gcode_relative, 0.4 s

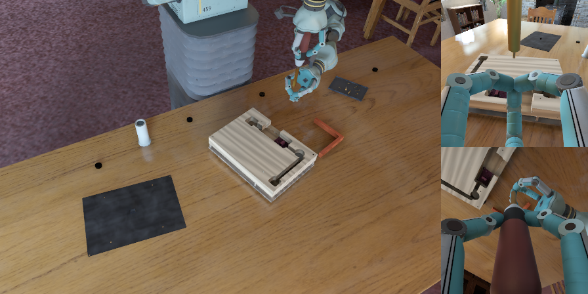R 515 92 361, -1 0 -100, -35 94 1, 26, tips 0 -23 145, 20 11 146, -16 8 144. L 514 86 180, 40 -91 -12, -77 -40 50, 0, tips 0 7 132, 7 -4 132, -6 -4 132. Base. Camera 1208 -554 1002, -56 30 -77, 45 89 1

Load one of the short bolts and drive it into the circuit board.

T1 G91 G1 X-0.7 Y-0.6 Z4.3 A0.0 B0.0 C0.0 S10.9
T1 M100 (thumb) 0.0 0.3 -0.1
T2 G91 G1 X0.2 Y8.8 Z-3.3 A0.4 B4.4 C1.3 S0.0
T2 M100 (thumb) 0.0 6.3 2.6
T2 M100 (index) 6.0 -3.5 3.6
T2 M100 (middle) -6.6 -4.3 4.8
